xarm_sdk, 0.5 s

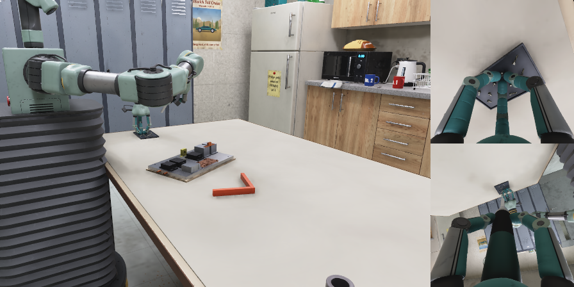R 486 -107 247, 2 82 -57, -64 45 63, 27, tips 0 -22 146, 19 12 146, -17 11 146. L 477 284 18, 1 0 -100, 14 99 0, 7, tips 0 12 147, 10 -6 147, -10 -5 147. Base. Camera -10 -1335 421, 48 83 -27, 87 -50 1
right.set_servo_cartesian([486.5, -107.3, 247.3, 132.2, 32.1, -155.5])
right.set_gripper_position(161)
right.move_thumb(0.0, -21.9, 145.9)
right.move_index(19.0, 12.0, 145.9)
right.move_middle(-17.0, 10.5, 146.0)
left.set_servo_cartesian([476.7, 283.7, 17.8, 179.8, 0.4, 171.7])
left.set_gripper_position(43)
left.move_thumb(0.0, 11.7, 146.7)
left.move_index(10.3, -5.6, 146.5)
left.move_middle(-10.1, -5.4, 146.7)
base.move(0.0, 0.0, 0.0)

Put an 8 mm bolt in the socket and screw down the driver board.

right.set_servo_cartesian([486.8, -107.3, 247.8, 132.2, 32.1, -155.5])
right.set_gripper_position(73)
right.move_thumb(0.0, 8.1, 127.7)
right.move_index(-18.0, -11.0, 112.9)
right.move_middle(16.1, -8.4, 120.9)
left.set_servo_cartesian([476.4, 283.8, 14.6, 179.8, 0.2, 171.7])
left.set_gripper_position(3)
left.move_thumb(0.0, 8.4, 146.3)
left.move_index(7.1, -3.7, 146.1)
left.move_middle(-6.2, -3.7, 146.2)
base.move(0.0, 0.1, 0.0)
